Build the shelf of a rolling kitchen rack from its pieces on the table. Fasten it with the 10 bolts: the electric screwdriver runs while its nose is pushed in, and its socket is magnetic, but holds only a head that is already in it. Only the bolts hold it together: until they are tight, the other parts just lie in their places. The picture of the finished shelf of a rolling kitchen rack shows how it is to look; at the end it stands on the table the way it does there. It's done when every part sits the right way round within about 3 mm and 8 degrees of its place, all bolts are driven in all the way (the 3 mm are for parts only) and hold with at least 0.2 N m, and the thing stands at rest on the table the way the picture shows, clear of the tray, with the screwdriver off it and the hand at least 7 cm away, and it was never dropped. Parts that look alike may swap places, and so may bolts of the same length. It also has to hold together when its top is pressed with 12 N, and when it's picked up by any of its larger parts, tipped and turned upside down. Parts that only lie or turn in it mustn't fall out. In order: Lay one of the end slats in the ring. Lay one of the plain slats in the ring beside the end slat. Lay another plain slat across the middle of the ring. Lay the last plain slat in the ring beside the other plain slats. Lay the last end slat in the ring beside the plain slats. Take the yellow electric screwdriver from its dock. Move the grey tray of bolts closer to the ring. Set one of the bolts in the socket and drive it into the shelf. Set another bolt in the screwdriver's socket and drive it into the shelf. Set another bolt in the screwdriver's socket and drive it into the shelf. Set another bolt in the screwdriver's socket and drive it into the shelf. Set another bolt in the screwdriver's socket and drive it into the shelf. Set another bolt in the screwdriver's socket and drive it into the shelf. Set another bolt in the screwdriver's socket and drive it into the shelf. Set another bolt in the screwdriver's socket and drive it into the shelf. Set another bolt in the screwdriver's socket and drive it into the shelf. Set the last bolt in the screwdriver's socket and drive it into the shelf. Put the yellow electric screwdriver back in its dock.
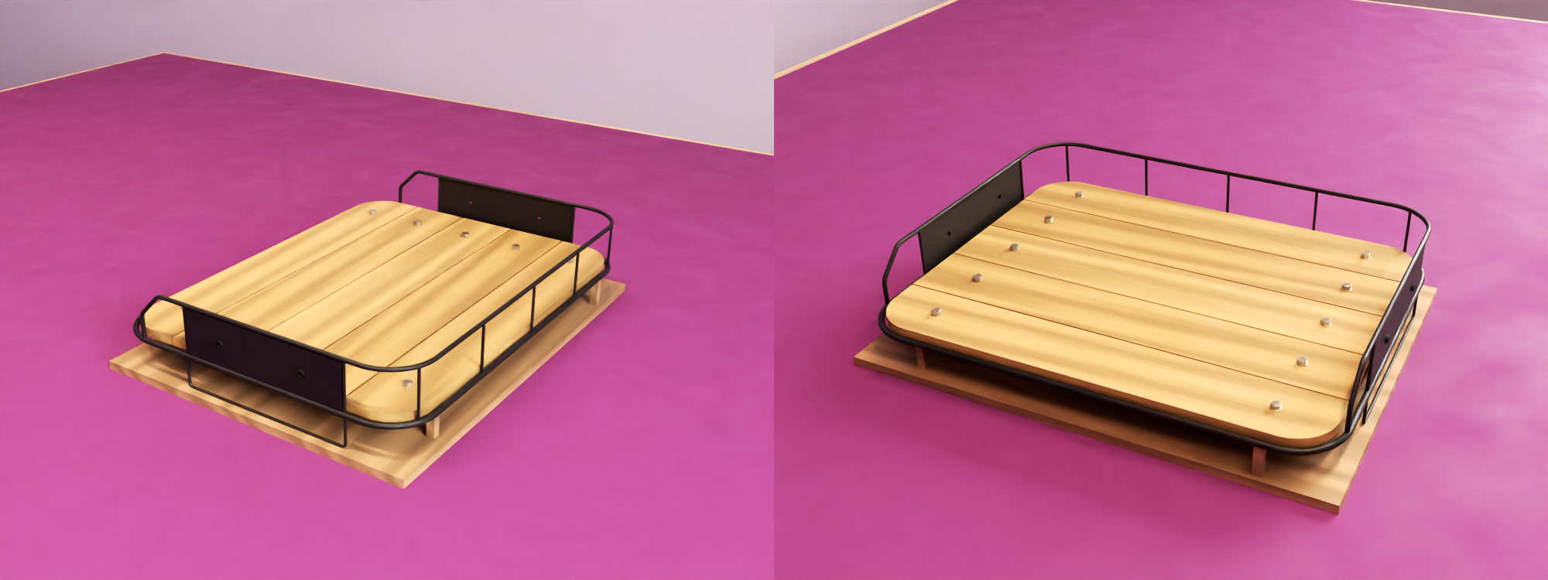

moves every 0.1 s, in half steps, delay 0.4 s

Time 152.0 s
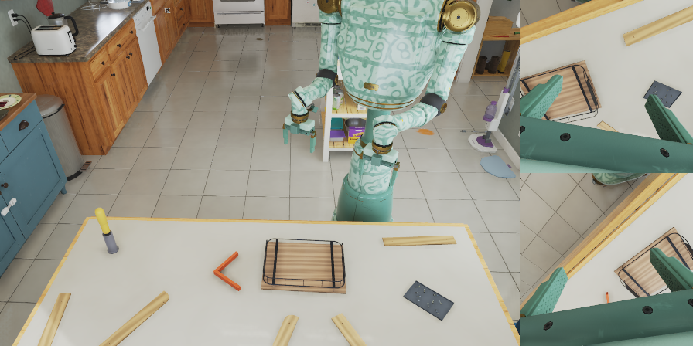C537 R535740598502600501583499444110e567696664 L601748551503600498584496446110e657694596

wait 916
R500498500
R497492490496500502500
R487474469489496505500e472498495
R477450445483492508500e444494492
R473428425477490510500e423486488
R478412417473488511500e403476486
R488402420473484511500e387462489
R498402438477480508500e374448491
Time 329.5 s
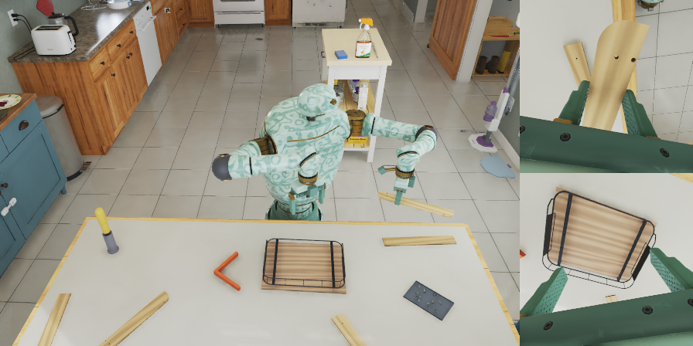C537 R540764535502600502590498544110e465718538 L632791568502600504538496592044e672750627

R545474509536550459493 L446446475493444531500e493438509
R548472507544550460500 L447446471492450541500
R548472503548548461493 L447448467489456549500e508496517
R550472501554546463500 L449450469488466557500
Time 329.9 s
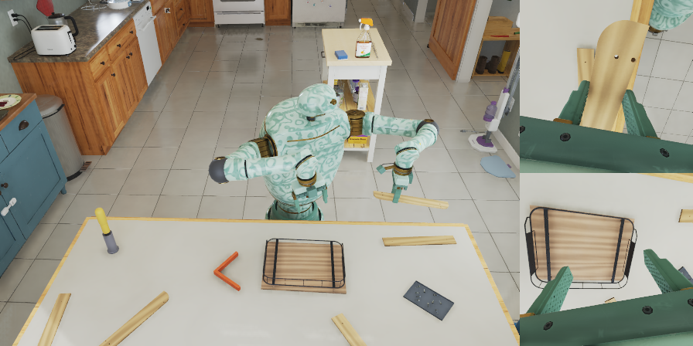C537 R544762535517598510595481526095e462721538 L627786564495600502514499599044e671741626

R548468503558542466493 L454452473486476561500
R546464505561538468500 L458454478480484562500
R544466502563534468493e490550495 L460458480478492564500
R546468501567530471500e499570490 L466458481476496564500
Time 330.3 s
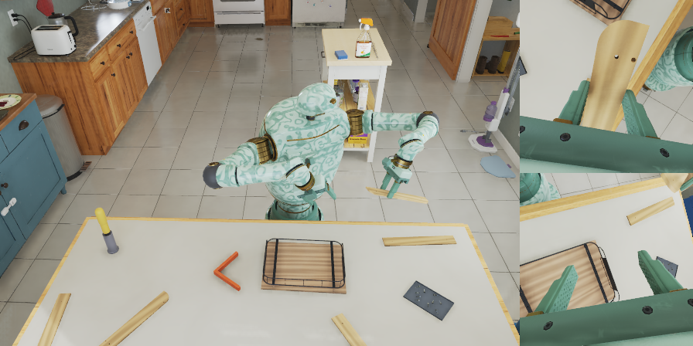C537 R555756535555579528583451474081e456728538 L613772556463592487471502596044e670733628

R544468500571524471494e509582487 L472458479474498564500
R552464507569518473500e523580486 L472456483474498564500
R561464512565512476500e540580482 L473460485476498562500e493588507
R566470521554506479500e552572481 L483466488479498550500e486588501
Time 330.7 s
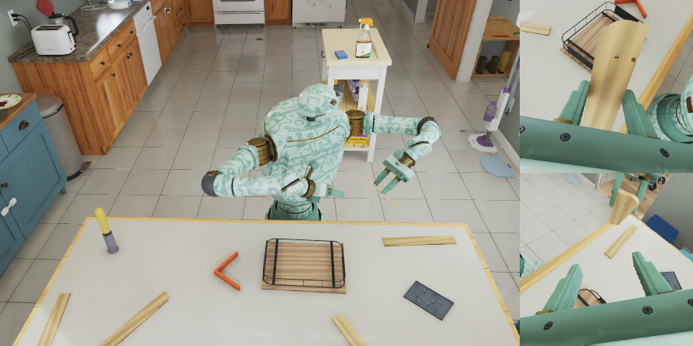C537 R564750535579546539559458431067e453737538 L603762550428563470461499592044e674743634

R568482525538502486500e558562484 L491480493484498535500e484576496
R561488528521502492500e558546486 L494488497490500519500
R553492529511502495503e553534489 L498496502495500508500
R540494524
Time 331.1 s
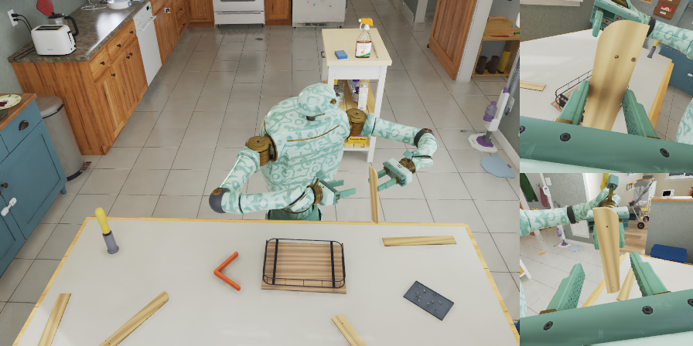C537 R574744536589514543545486412061e459754534 L597752547410523462461498592044e674759637

R525498515500500498494
R513498507
hold
R500500502
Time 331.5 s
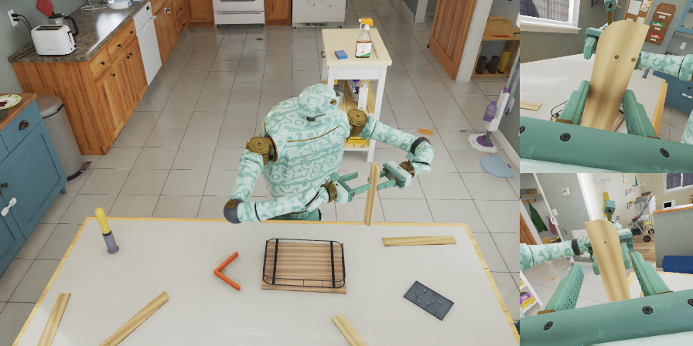C537 R589742542590499543543501410064e471764531 L596749545408505460460499592044e672770636

hold
hold
hold
hold
hold
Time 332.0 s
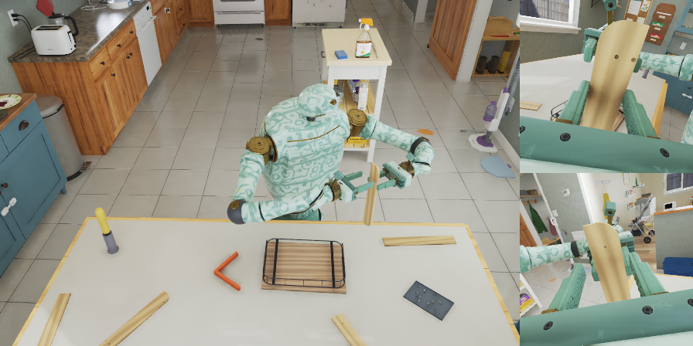C537 R592742543590498543543500410058e475764530 L596749545408505460460499592044e672770636

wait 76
R502498502
R509498507
R519500512
R527500513500498500500
R527500513
R519500510
R511500507
hold
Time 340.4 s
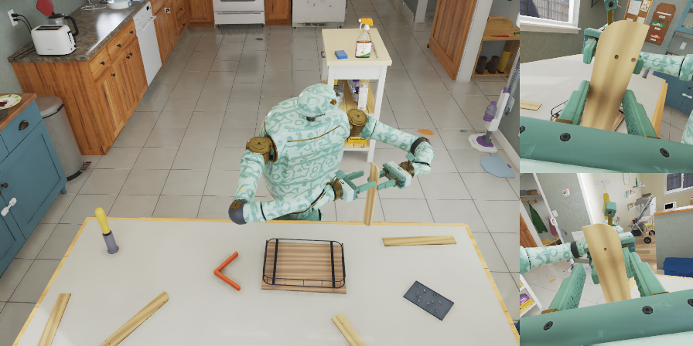C537 R593742544590498543543500410058e477764530 L596749545408505460460499592044e672770636

hold
R500498502500500500495
hold
R500498502500500500495
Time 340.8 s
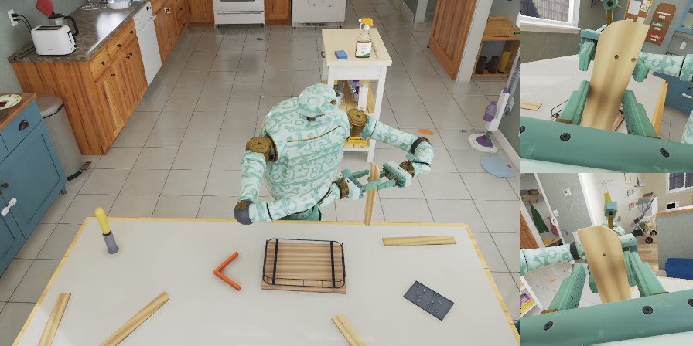C537 R599742546590498544544500410058e481764529 L596749545408505460460499592044e672770636

hold
R498500500500500500495
hold
R500500502500500500495 L500498500
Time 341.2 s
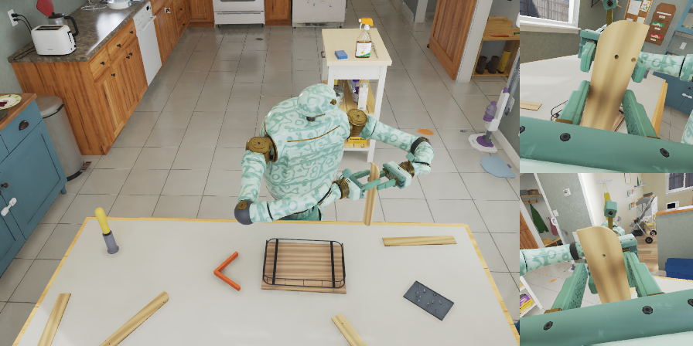C537 R599742546590498544544500410053e481764529 L596749545408505460460499592044e672770636

hold
hold
hold
hold
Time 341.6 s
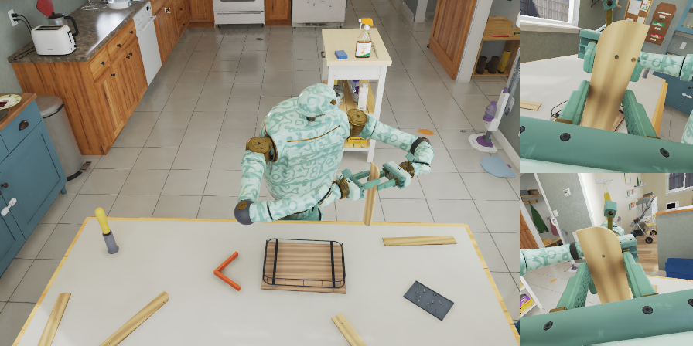C537 R599742546590498544544501410045e481764529 L596749545408505460460499592044e672770636

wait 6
L500498500500500502518
hold
R498498502
hold
hold
hold
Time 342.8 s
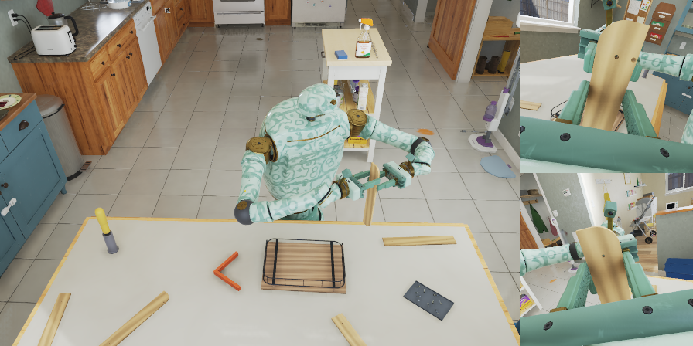C537 R599742546590498544544501410044e481764529 L596749545408505461460498592049e672770636

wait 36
R494498497 L506498505
R482500494 L515496512e501504512
R468506483496500504500 L534496519500500496500e504510522
R449512469489502511500 L555496530501500494500e507510533
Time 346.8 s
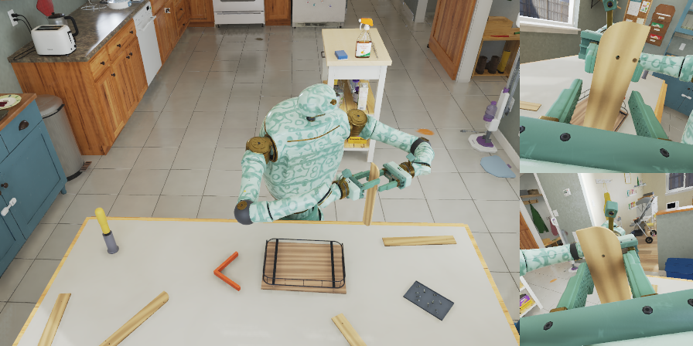C537 R599742546590498544544501410044e481764529 L596749545408504460460498592062e672770636

R445528462476502522500 L563502536502502476500e513486533
R455548467458500534500 L554512540503504448500
R465560468451498545500 L540520538503508428500
R472562463449496549500 L529526533506514418500
